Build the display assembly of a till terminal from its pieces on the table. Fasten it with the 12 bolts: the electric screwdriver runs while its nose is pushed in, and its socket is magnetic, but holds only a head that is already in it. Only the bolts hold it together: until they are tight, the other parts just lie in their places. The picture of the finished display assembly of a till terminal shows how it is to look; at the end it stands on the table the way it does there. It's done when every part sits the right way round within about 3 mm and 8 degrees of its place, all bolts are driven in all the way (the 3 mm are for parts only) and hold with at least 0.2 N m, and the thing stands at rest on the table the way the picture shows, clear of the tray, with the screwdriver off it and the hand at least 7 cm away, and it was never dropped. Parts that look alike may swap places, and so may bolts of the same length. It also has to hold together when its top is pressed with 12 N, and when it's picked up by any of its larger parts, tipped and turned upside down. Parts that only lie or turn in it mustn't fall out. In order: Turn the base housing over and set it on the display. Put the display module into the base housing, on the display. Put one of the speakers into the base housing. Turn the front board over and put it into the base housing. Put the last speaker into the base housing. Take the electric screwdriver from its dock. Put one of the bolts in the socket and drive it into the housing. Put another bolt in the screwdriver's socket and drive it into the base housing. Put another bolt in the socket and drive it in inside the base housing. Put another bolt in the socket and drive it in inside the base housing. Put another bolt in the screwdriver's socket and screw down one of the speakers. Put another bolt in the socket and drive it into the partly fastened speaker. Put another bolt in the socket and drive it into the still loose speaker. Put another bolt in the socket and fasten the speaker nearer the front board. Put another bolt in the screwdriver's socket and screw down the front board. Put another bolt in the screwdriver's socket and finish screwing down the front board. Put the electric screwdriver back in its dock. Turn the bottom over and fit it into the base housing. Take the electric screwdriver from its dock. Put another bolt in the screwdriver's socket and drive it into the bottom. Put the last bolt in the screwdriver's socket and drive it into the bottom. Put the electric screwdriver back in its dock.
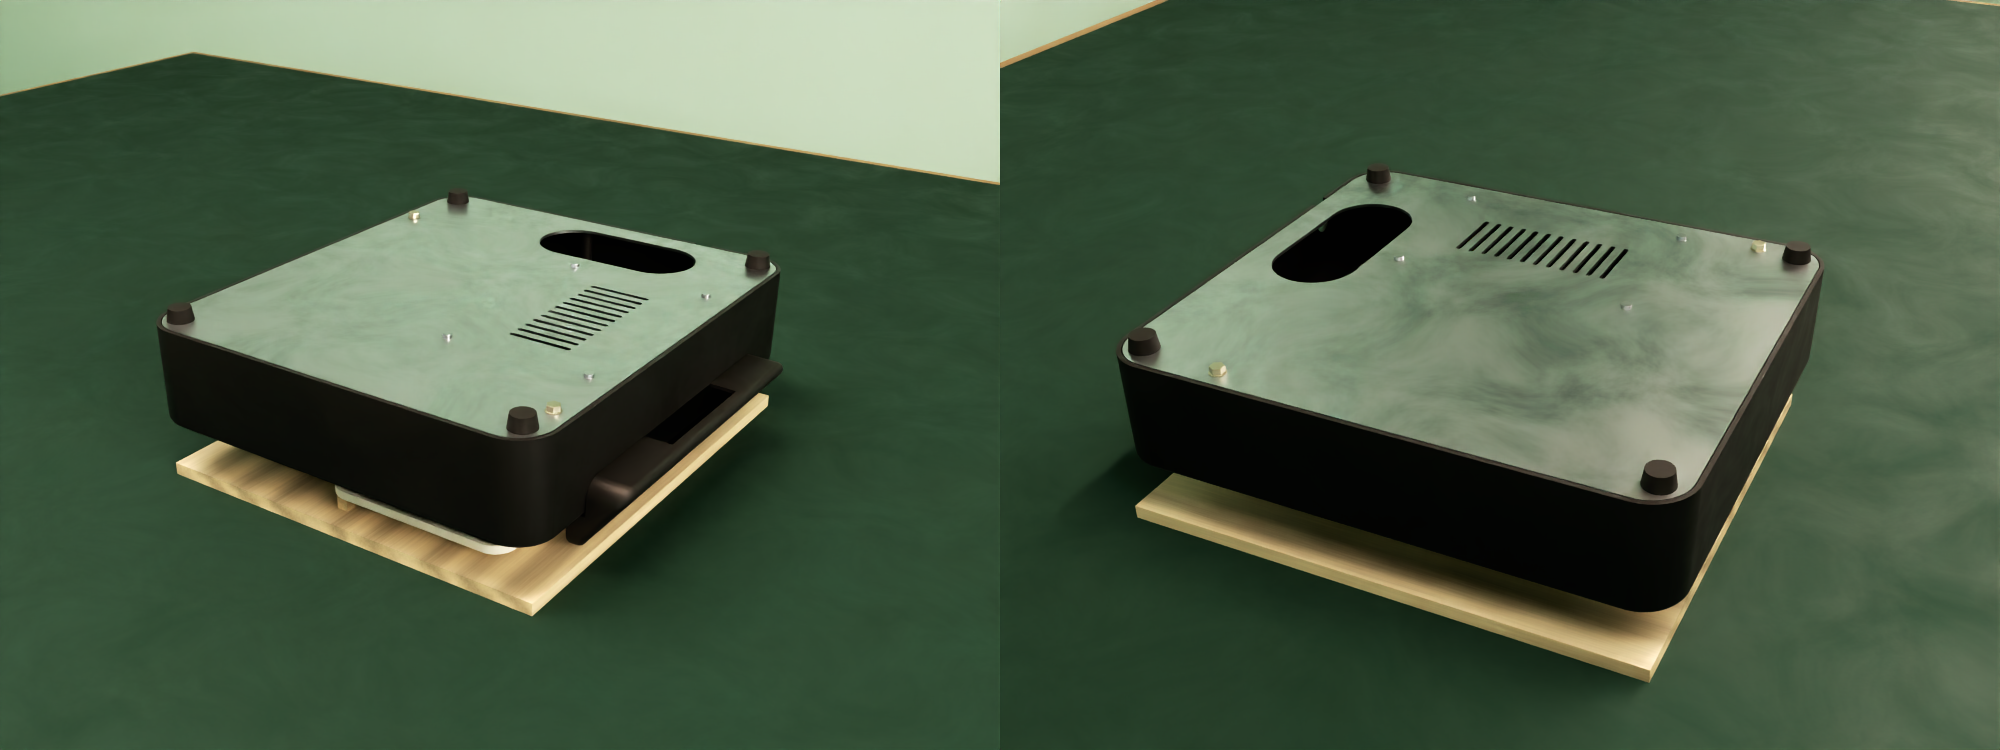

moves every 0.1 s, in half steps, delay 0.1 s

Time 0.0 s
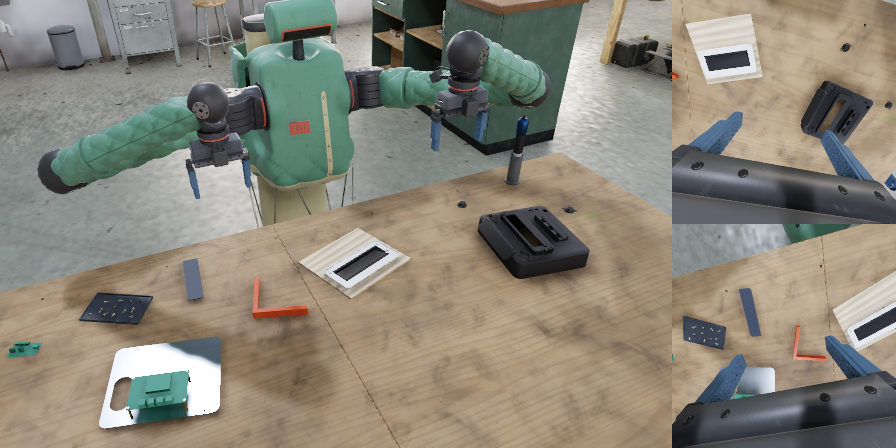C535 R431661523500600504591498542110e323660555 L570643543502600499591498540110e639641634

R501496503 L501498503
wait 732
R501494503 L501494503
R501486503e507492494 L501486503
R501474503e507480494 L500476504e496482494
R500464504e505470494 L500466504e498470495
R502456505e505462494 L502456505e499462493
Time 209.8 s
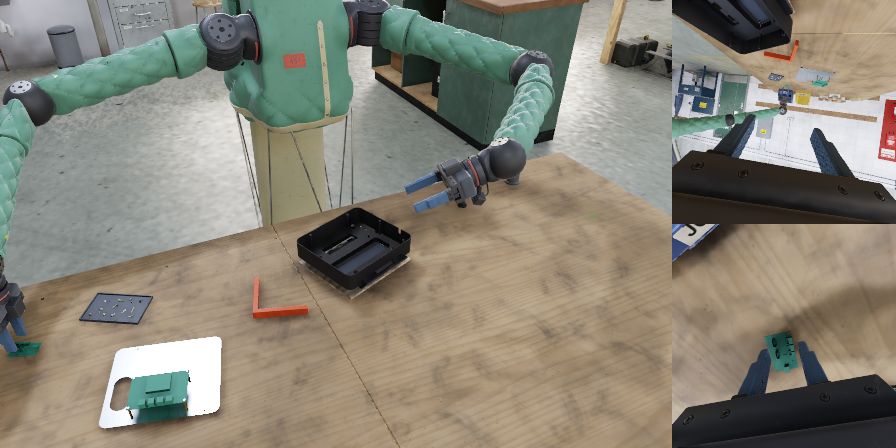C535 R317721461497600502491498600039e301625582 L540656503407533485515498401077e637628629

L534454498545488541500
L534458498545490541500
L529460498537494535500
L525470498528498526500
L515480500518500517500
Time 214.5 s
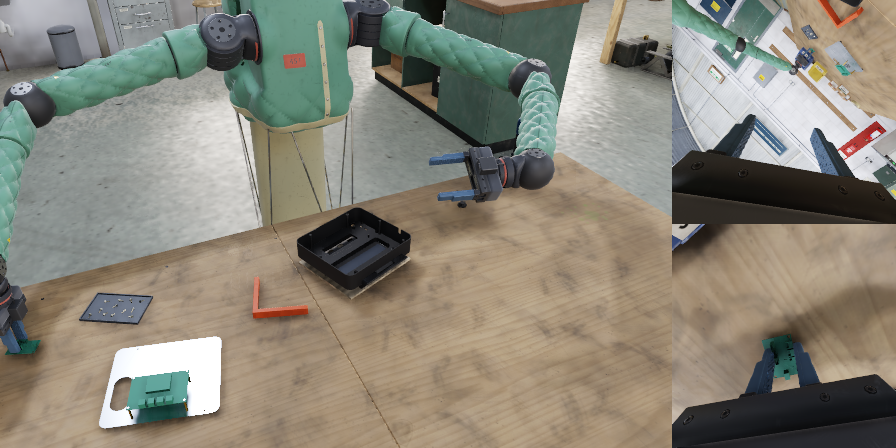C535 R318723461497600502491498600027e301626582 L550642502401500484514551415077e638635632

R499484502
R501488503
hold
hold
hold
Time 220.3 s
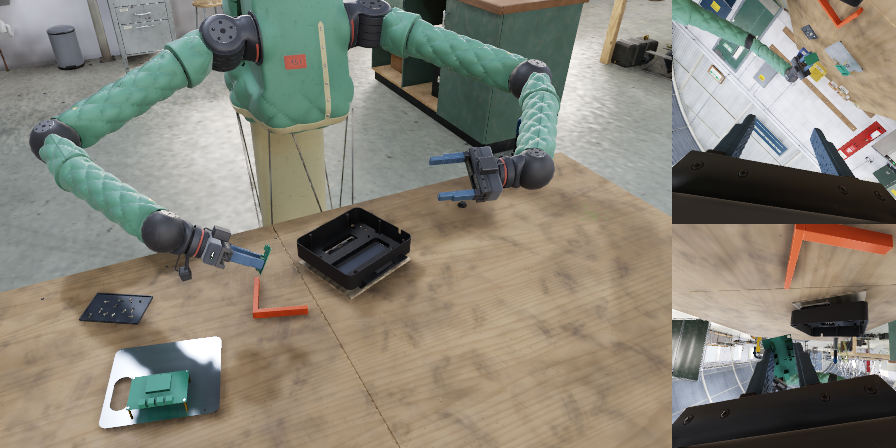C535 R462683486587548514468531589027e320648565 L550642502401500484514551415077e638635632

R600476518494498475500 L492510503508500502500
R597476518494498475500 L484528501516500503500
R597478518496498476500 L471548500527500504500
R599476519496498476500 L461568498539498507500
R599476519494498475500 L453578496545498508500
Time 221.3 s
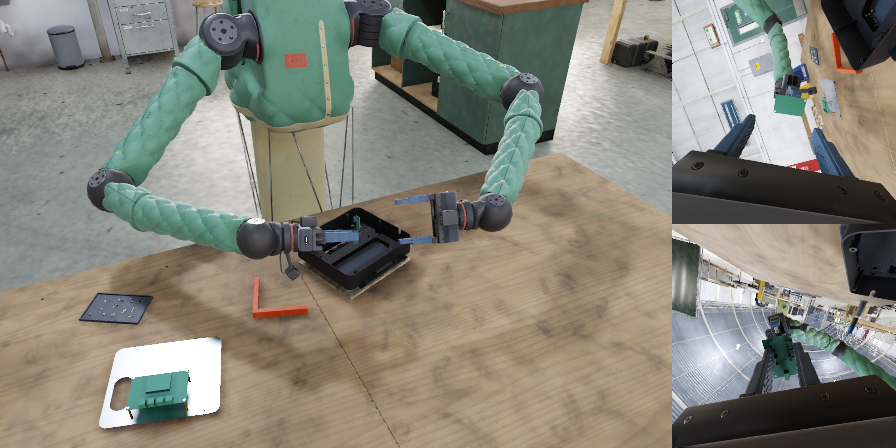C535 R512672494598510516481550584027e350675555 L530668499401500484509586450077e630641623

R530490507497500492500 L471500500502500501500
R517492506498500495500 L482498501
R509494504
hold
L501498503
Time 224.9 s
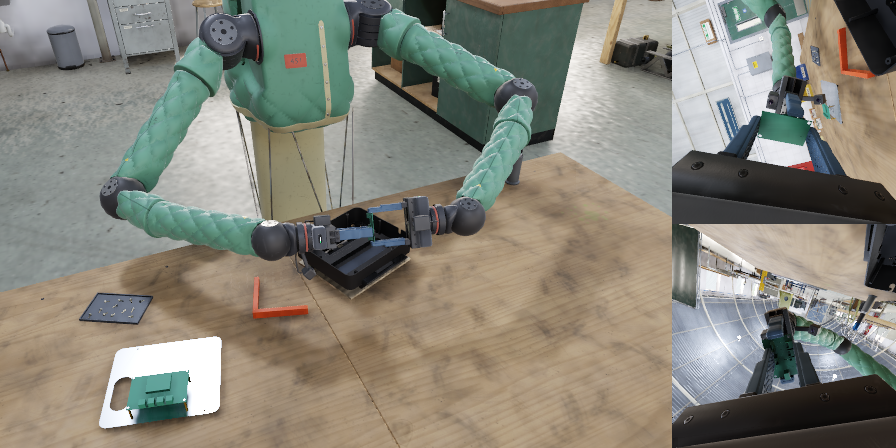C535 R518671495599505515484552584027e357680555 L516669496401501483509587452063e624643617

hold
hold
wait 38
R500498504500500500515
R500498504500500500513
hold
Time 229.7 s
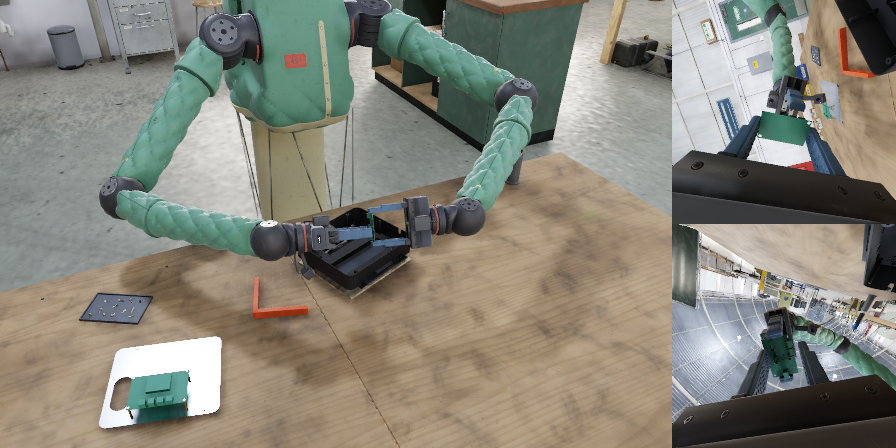C535 R515671495599505515484552584040e353680556 L516669496401501483509587452063e624643617

R425494490482500511500 L502496505
R419494489467498518500e451454502 L518498508496500498500
R423492491455494526500 L538498513493500497500
R433492493451490530500 L539504525477502487500
R436490490450488532500 L527510537459504474500
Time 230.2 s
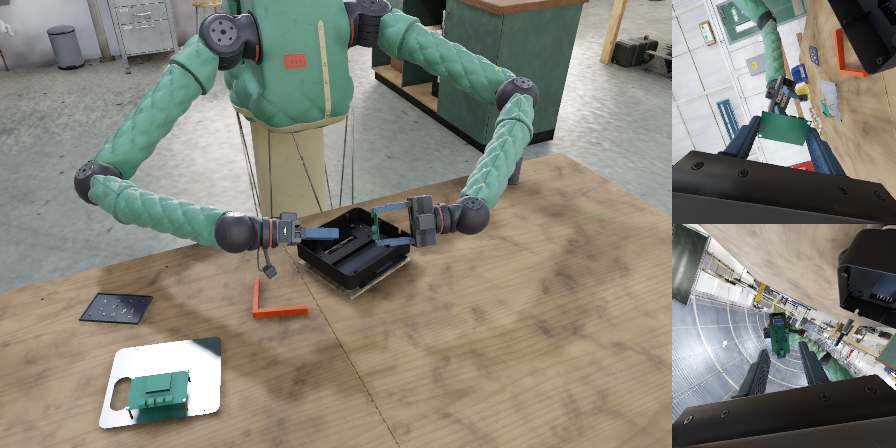C535 R495670492596525514472570566040e337664557 L521669498402503483512584448063e628642621

R437490493450484532500 L510514540449506468500
R434488491453480531500 L499514541448508465500
R434490491454478532500 L492514541448512465500
R434490489454476532500 L493512539448514465500
R434490490456472533500 L495512540449518468500
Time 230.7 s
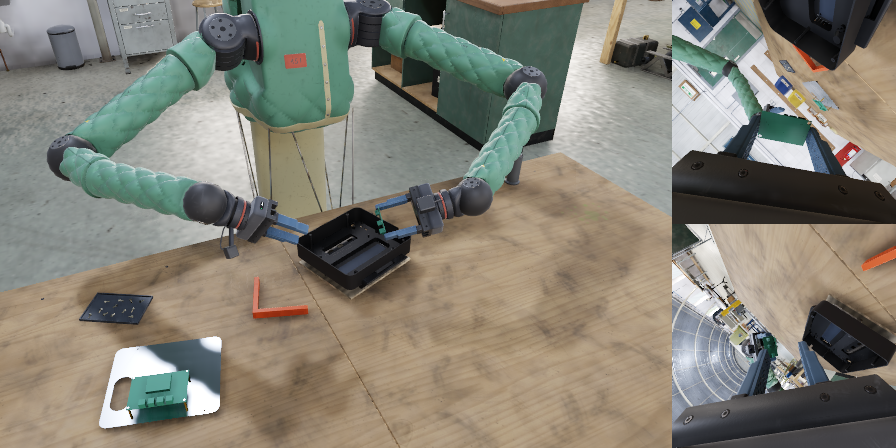C535 R477669489582557510442579522040e329648557 L522674508405525484526544414063e634635627

R436492490461470533500 L495512540451520468500
R434488491463468533500 L497514540452522467500
R434486491463466533500 L497512540452524467500
R434488491467462533500 L495512540453528467500
R432488490469460534500 L496512538454530466500
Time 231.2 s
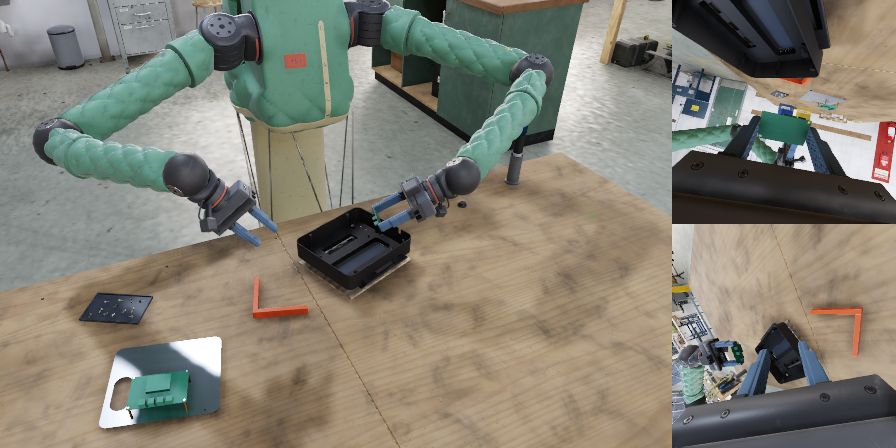C535 R458667486557582506422557475040e325638556 L521679518413546486512492401063e637628630

R430486490472460536500 L496514538458532467500
R429486491474458537500 L495512540458534467500
R434486491480456535500 L497510540460536468500
R434484491481456535500 L497510540460540468500
R437486493484458534500 L497512540463542470500
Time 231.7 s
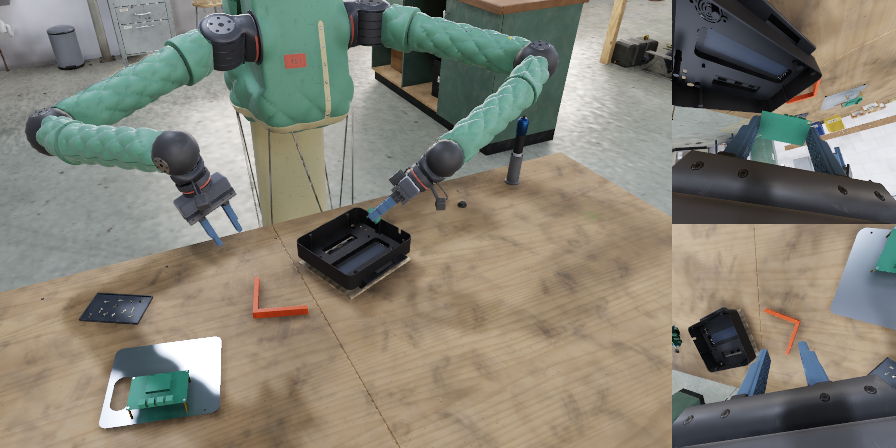C535 R440664483530595502426524437040e325633556 L521683527425565488477458412063e639620630

R442486493488460532500 L495512540468542470500
R454488494493468525500 L497512540468544470500
R470490497496480518500 L498510539470546471500
R483492499499488511500 L498510539472548470500e486474478
R491494500499492506500 L498510539474548470500
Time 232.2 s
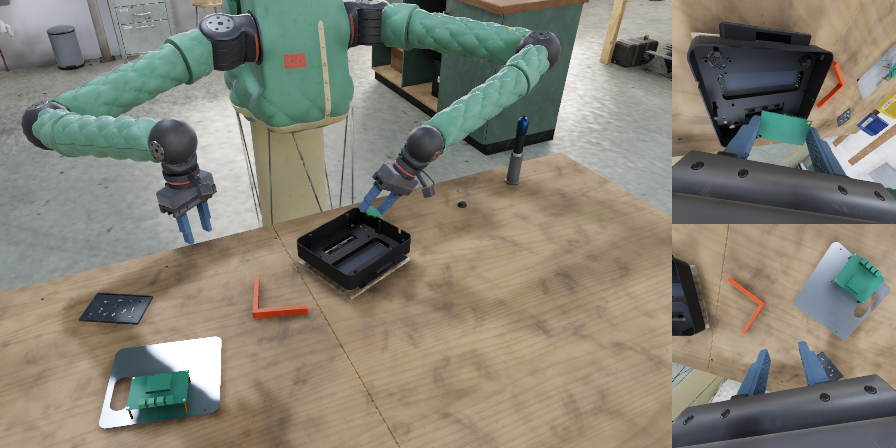C535 R426662480504600497448500414040e325628555 L520687537444583493429448453063e637611628

R495496502 L498510539478550472500
L497510540479552473500e481476474
L499510539482552472500
L499510539484554473500
L497510540488556473500
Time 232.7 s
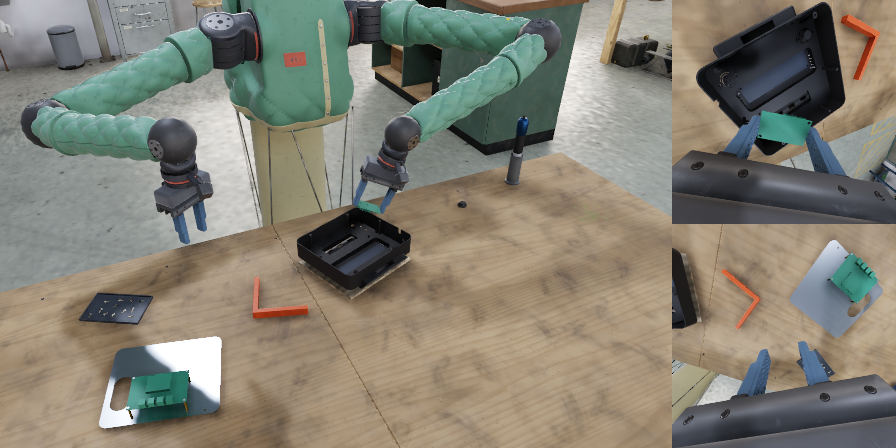C535 R424661480502600497451499413040e324627555 L519690546464593497407464500063e635604624

L498508539490556473500
L498506539492556474500e469474466
L498508539494556475500
L500522538497552477500
L500536533501546478500
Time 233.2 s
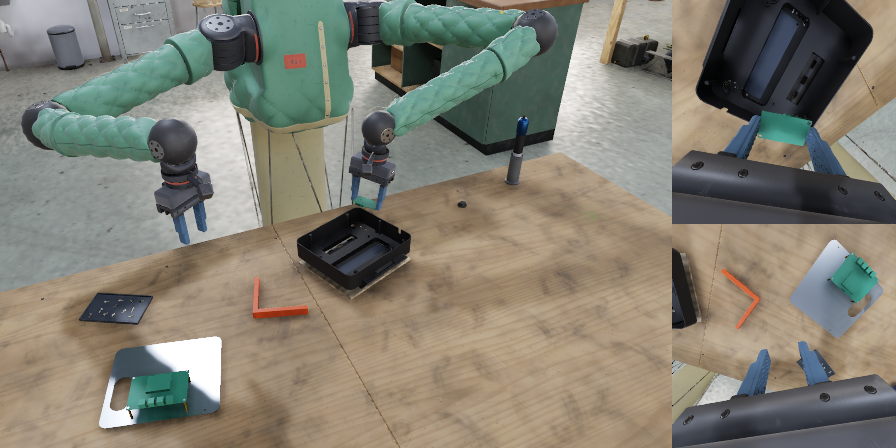C535 R424662480502600497450499413040e325628555 L517694557490599501418491557063e627596615

L500542524500530485500e471508467
Re510500492 L499536511501514494500
L500524504
L501514503
L502508505
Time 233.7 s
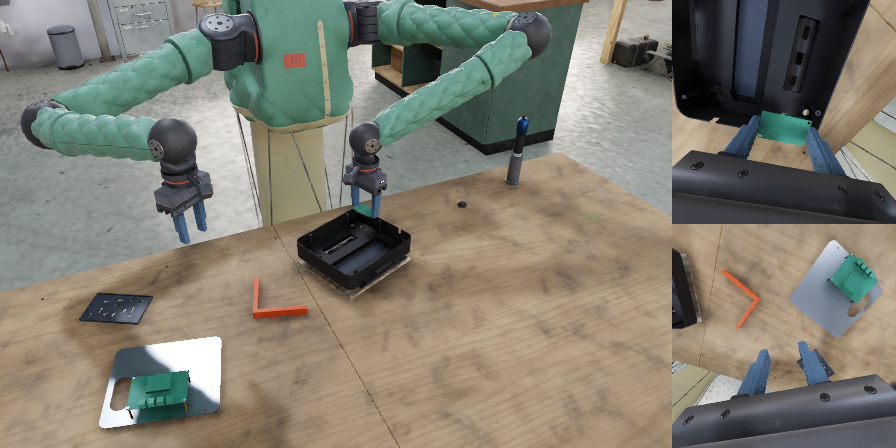C535 R425661480502600497450499413040e325627555 L517703560500600503430497571063e623597611

L501500503
hold
hold
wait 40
L501500503
L501508503498500499500
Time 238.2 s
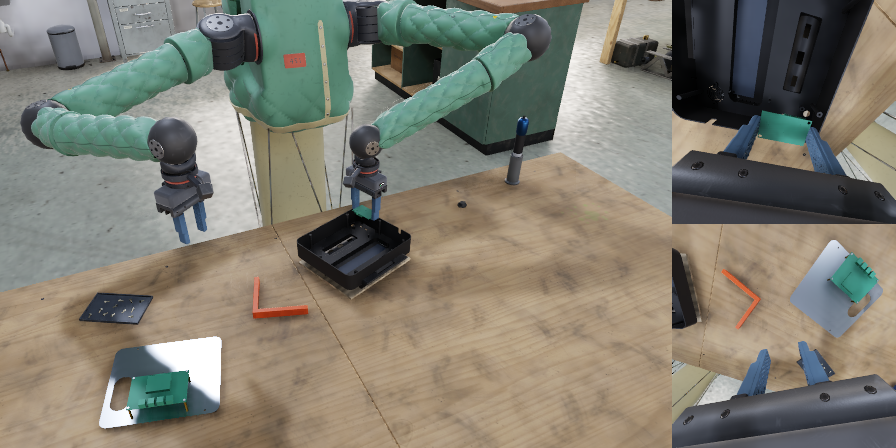C535 R424662480502600497450499413040e324628555 L517704560499600503430497571063e623598610

L501520503
L501530503
L501534503
L502532501
L502526501
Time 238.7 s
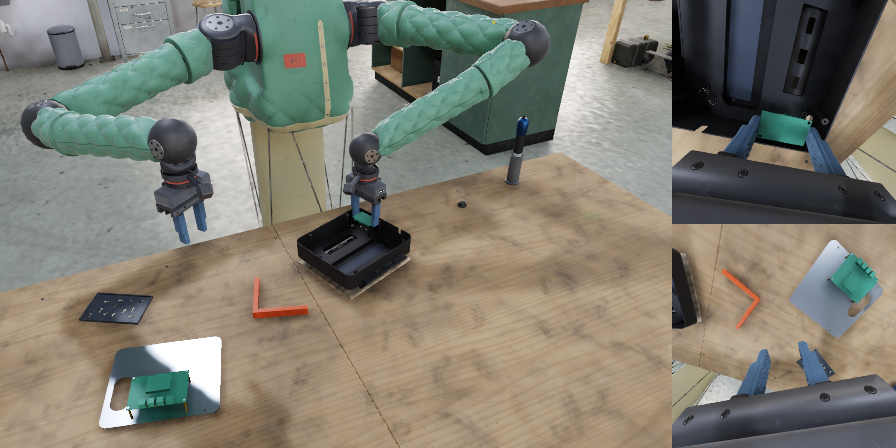C535 R424662480502600497450499413040e325628555 L517711561500600503430498571063e622603609

L501516503
L500508504
L501502503
L501500503
hold
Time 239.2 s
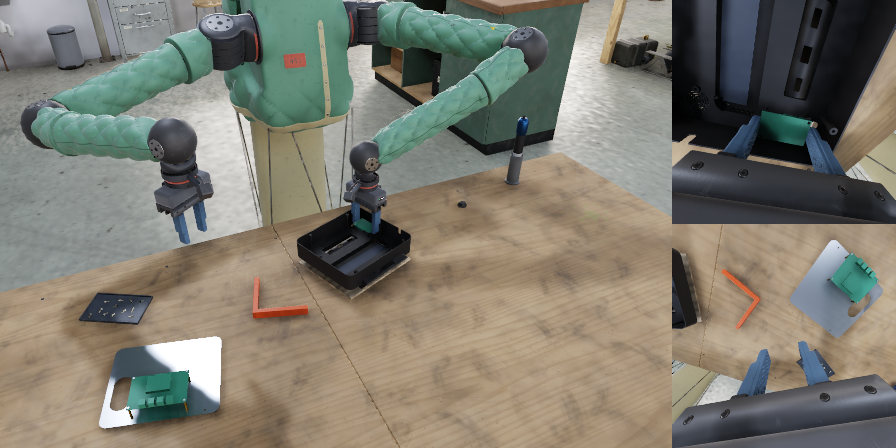C535 R424662480502600497450499413040e324628555 L517716560500600502430498571063e622606609

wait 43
L501498503
L501500503
L501502503
L501502503
L501502503498500499500
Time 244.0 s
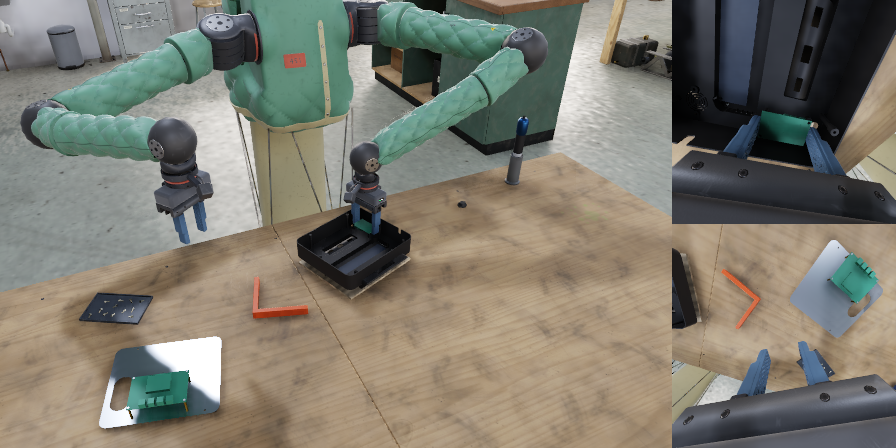C535 R424662480502600497450499413040e324628555 L517716560500600503430498571063e622606609

L500502504
L500502504
hold
L501498503
hold
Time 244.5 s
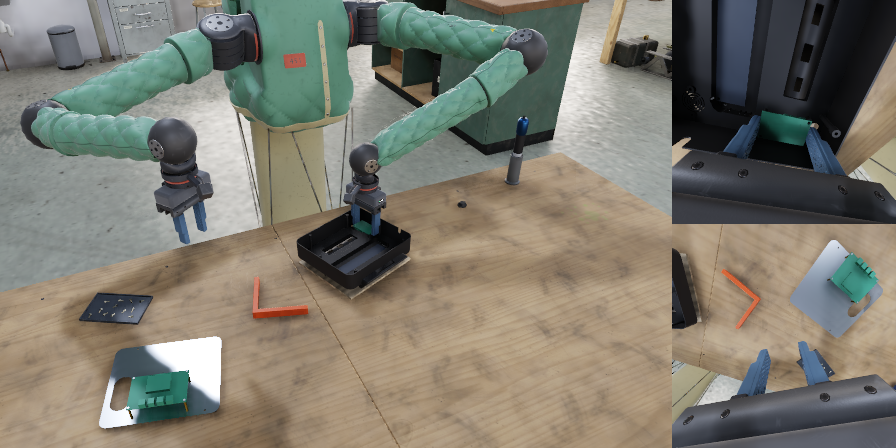C535 R424662480502600497450499413040e324628555 L517717561500600502430499571063e622607609

L499498502
hold
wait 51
L501498503499500502514
L501498503499500502505
L501498503500500500500
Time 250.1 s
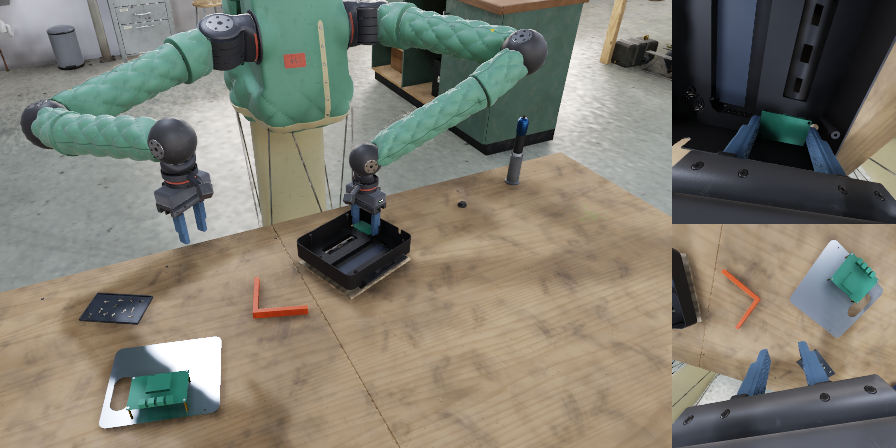C535 R424662480502600497450499413040e325628555 L517717561500600502430499571063e622607609

hold
hold
hold
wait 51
L501496503
L499480502e495490496
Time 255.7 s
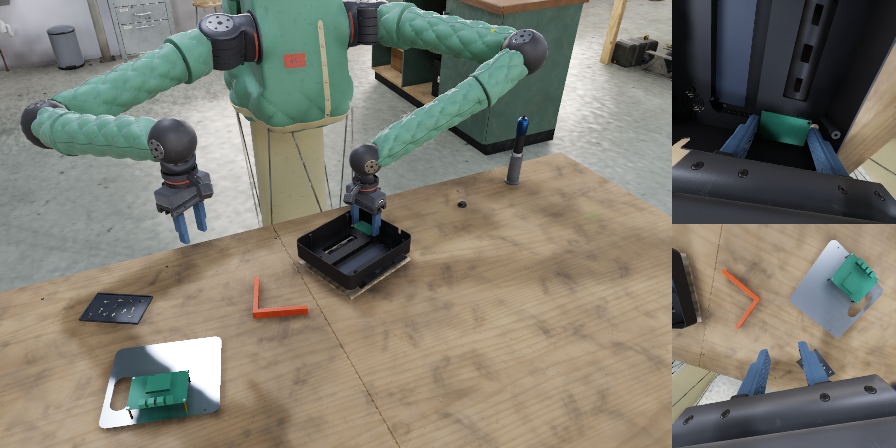C535 R424662480502600497450499413040e324628555 L517717561500600502430498571068e622607609

L499460502
L503440503
L508426506500502500500
L527432519500504500500e522460528
L551448532500506500471
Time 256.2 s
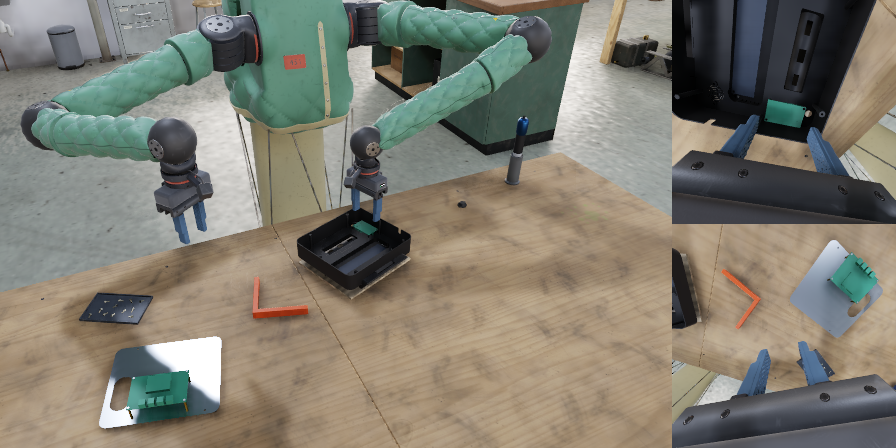C535 R424662480502600497450499413040e325628555 L518704561500600502431499572068e624600611

L571474542500508500500
L580498546500510500500e552500568
L583510549500510500500
L581512549500510500500
L583512549501512498500e545506578
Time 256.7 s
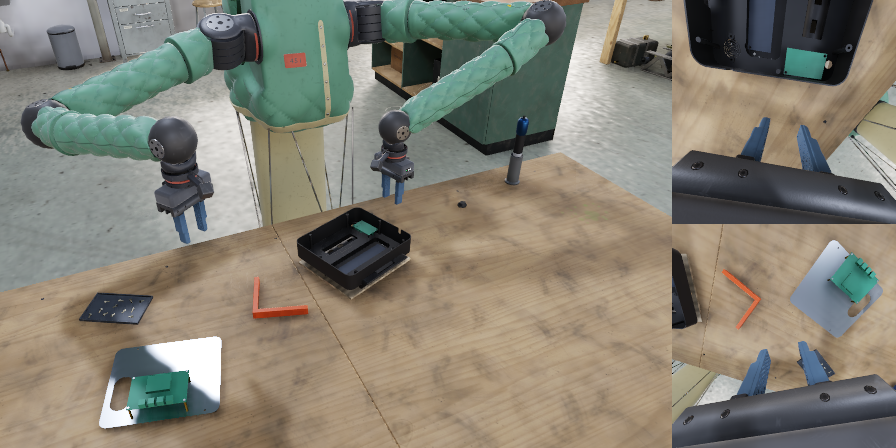C535 R425662480502600497450499413040e325628555 L538701573500600501437499578039e638595630

Re510506492 L583512549501512498500
L584510548500510500500
L587510549500510500500
L585516550502510501500
L584514548501510498500e529510586
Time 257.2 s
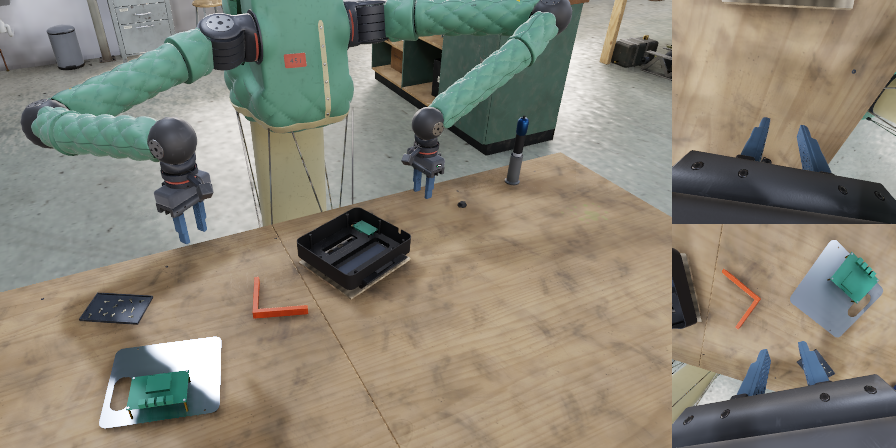C535 R424662480502600497450499413040e324628555 L564705587500600502447498585039e653597662

L584514548501510498500e530530598
L581512549500510500500
L583518549500510500500
L578524545500510500500e513530587
L566538537500508500500e509546572
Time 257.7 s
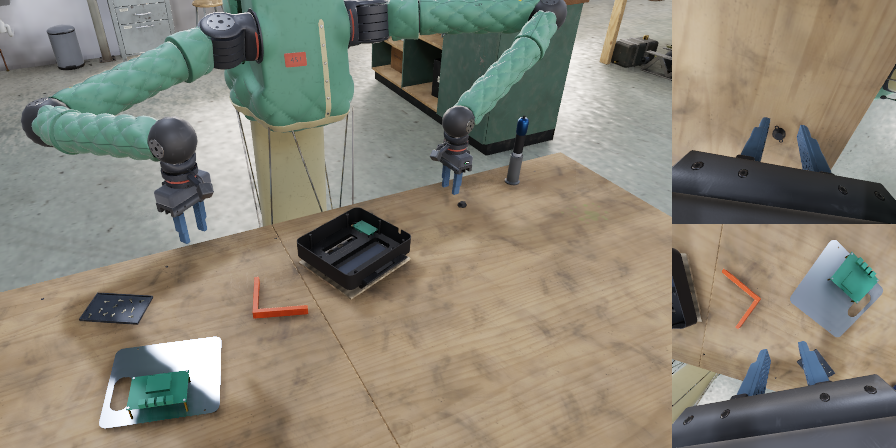C535 R424661480502600497450499413040e324627555 L584709599500600502454499589039e659603686

L543550526501506498500
L522546515
L508536506
L500522504498500499500
L498512504
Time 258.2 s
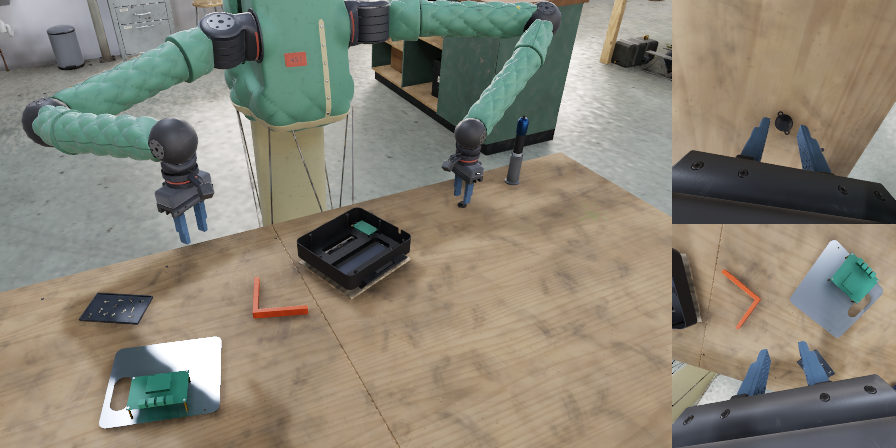C535 R425662480502600497450499413040e325627555 L593721604501600502458498591039e660611697

hold
R500496504
L499498502
hold
hold
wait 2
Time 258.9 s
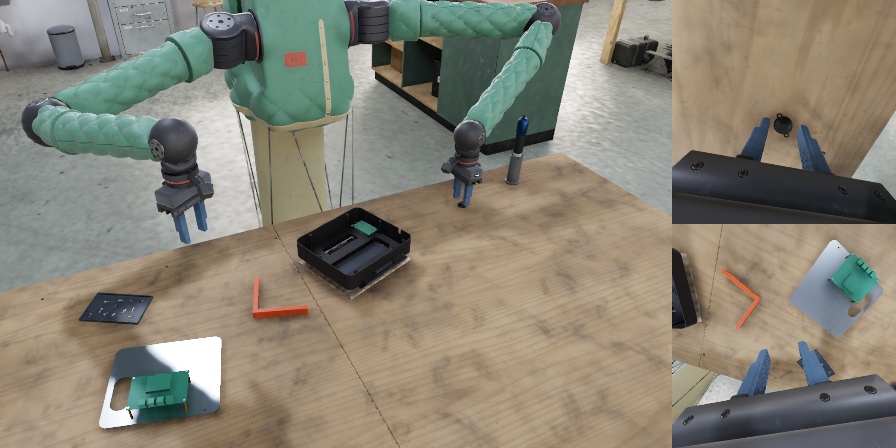C535 R425662480502600497450499413040e324627555 L593722604501600502458499591039e660612697

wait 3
L499506502
L499514502500498500500
L499516502
L499514502
L502510501
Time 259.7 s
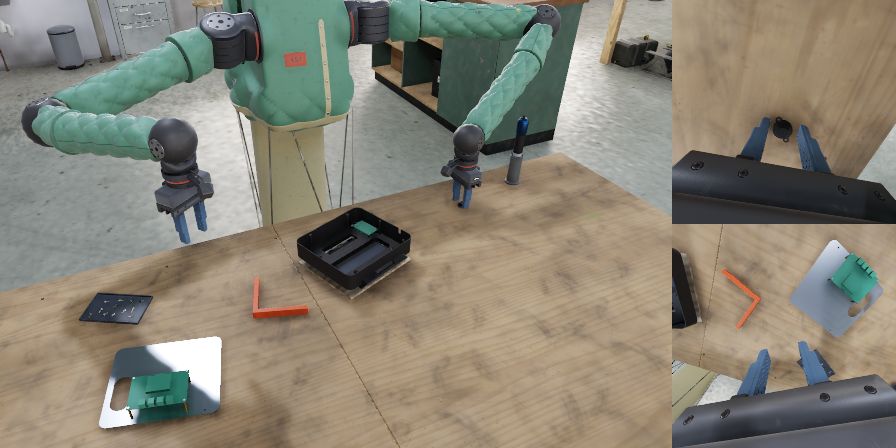C535 R425662480502600497450499413040e324627555 L592726604501600502457499590039e660613695

L502506501
L499502502
hold
L499500502500500500494
hold
hold
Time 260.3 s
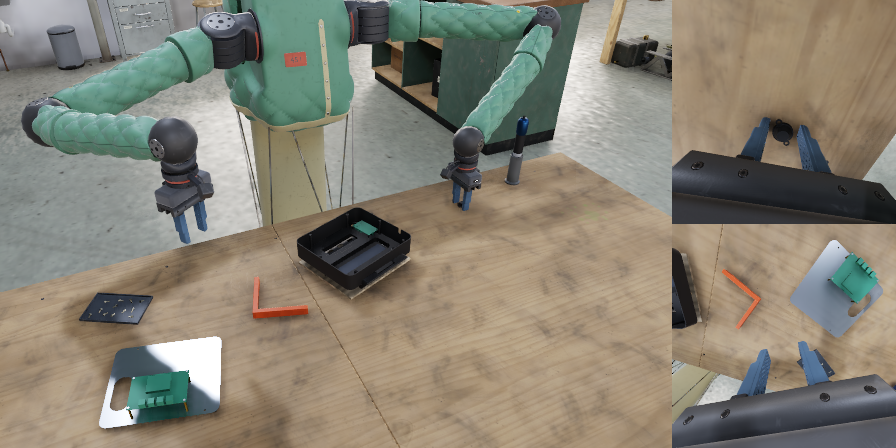C535 R425662480502600497450499413040e324627555 L592727604501600502457499590039e660614695

hold
L501500503500500500496
hold
hold
L499500502500500500496
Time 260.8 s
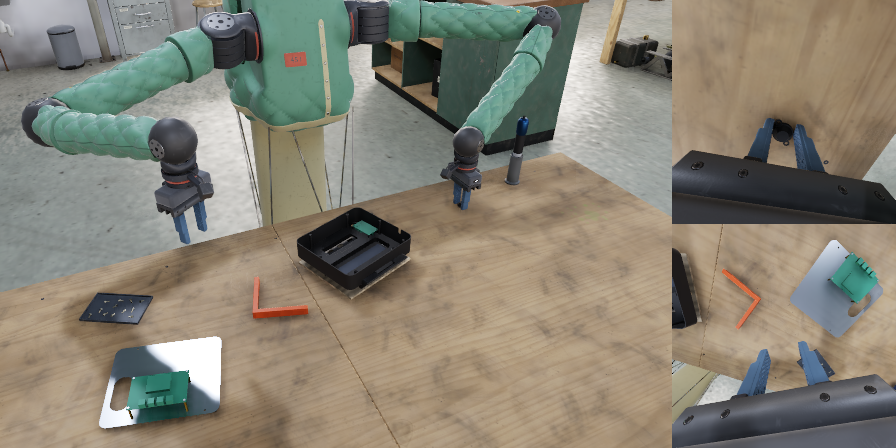C535 R425662480502600497450499413040e324627555 L592727604501600502457499590029e660614695

hold
L499500502499500502490
L501500503499500502490
L501494503500500500490
L501484503
